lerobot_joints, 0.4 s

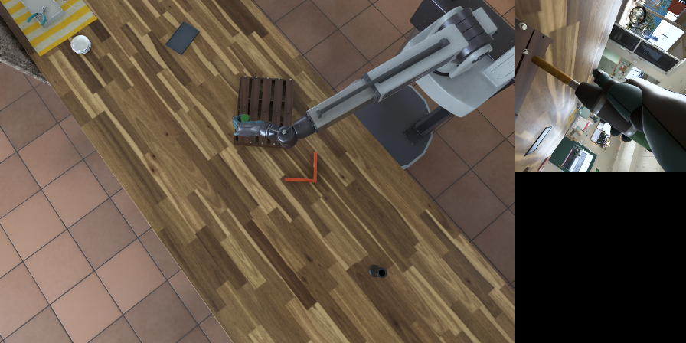R joints 10 78 204 -79 -51 7, 776 -324 182, -19 -95 -26, 98 -17 -11, 0, tips 65 96 78, 21 43 87, 5 34 82, -11 34 77, -28 41 73. Torso joints 663. Base. Camera 1005 122 1434, -11 -17 -98, -79 61 -2
{"j1.pos": 10.4, "j2.pos": 78.0, "j3.pos": 203.6, "j4.pos": -79.1, "j5.pos": -51.3, "j6.pos": 6.7, "grip.pos": 0, "thumb_x.pos": 65.3, "thumb_y.pos": 96.3, "thumb_z.pos": 78.1, "index_x.pos": 21.2, "index_y.pos": 42.6, "index_z.pos": 87.2, "middle_x.pos": 4.7, "middle_y.pos": 34.0, "middle_z.pos": 81.8, "ring_x.pos": -11.2, "ring_y.pos": 33.7, "ring_z.pos": 77.5, "little_x.pos": -27.8, "little_y.pos": 41.1, "little_z.pos": 73.2, "t1.pos": 663.3, "forward.pos": 0.0, "left.pos": 0.0, "turn_left.pos": 0.0}

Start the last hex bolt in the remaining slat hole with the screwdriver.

{"j1.pos": 12.9, "j2.pos": 78.3, "j3.pos": 175.8, "j4.pos": -78.2, "j5.pos": -36.0, "j6.pos": 1.4, "grip.pos": 0, "thumb_x.pos": 64.9, "thumb_y.pos": 95.5, "thumb_z.pos": 79.4, "index_x.pos": 21.3, "index_y.pos": 40.4, "index_z.pos": 81.0, "middle_x.pos": 5.0, "middle_y.pos": 33.7, "middle_z.pos": 73.9, "ring_x.pos": -11.4, "ring_y.pos": 33.7, "ring_z.pos": 71.9, "little_x.pos": -27.4, "little_y.pos": 40.5, "little_z.pos": 71.6, "t1.pos": 663.4, "forward.pos": 0.0, "left.pos": 0.0, "turn_left.pos": 0.0}
